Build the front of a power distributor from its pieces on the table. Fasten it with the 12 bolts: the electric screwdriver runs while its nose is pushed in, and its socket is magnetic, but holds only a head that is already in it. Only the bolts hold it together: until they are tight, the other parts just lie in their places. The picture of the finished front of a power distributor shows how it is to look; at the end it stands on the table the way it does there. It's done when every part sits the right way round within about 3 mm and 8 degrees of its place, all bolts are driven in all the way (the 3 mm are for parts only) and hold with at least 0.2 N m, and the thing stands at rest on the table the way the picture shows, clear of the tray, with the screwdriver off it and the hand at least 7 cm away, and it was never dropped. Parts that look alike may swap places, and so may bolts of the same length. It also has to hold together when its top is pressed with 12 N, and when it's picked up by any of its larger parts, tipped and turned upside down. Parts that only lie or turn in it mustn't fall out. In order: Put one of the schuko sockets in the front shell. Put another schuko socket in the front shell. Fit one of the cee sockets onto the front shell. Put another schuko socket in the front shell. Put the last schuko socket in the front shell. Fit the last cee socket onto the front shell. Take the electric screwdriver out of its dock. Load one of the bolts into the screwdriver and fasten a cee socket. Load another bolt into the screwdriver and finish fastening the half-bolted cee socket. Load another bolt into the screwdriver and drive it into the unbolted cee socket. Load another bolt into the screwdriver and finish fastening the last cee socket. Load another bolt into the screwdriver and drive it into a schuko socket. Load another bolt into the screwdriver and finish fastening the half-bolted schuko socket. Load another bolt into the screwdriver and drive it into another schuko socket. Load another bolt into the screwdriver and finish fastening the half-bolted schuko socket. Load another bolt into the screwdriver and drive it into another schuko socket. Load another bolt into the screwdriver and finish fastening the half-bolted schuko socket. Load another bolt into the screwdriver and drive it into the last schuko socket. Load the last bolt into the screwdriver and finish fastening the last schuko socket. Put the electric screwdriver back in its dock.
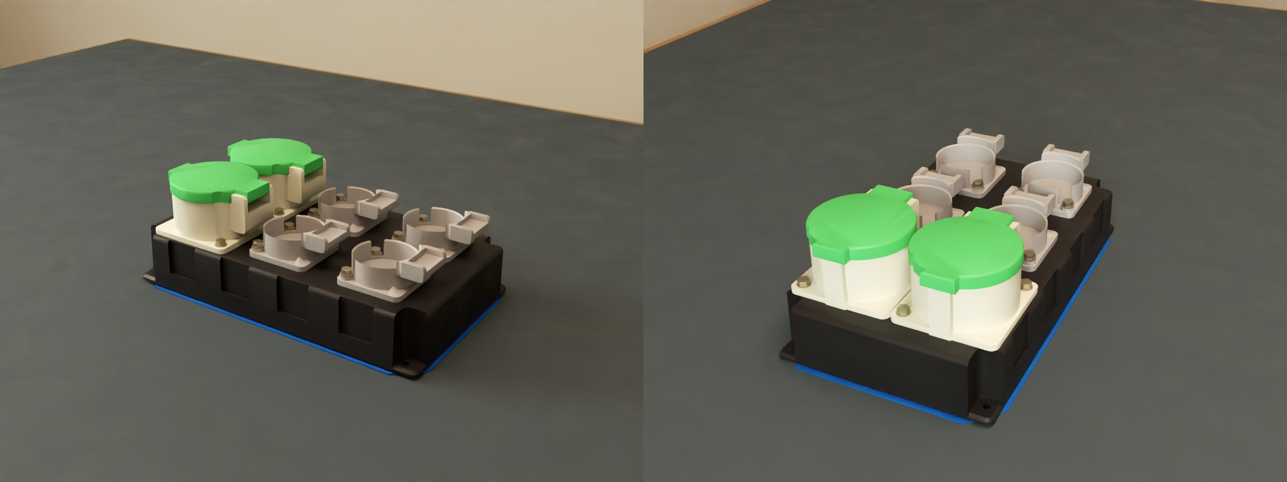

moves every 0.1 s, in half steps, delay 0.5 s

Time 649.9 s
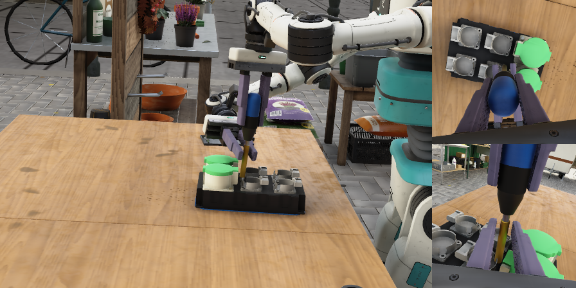C516 R527627657528519406405491470024e573586747 L526610661496599491407492465036e548549595

hold
hold
hold
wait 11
R500500500500502500500
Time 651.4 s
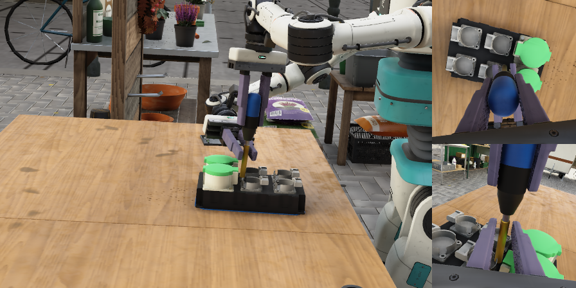C516 R527627657528519406405491470024e573586747 L526610662496599490407492465036e548549595

R500500500499508498500
R498500501499516498500
R496502502497526499500
R496500500497534499500
R496498500496536497500
R496498500496536497500
R496500500497536499500
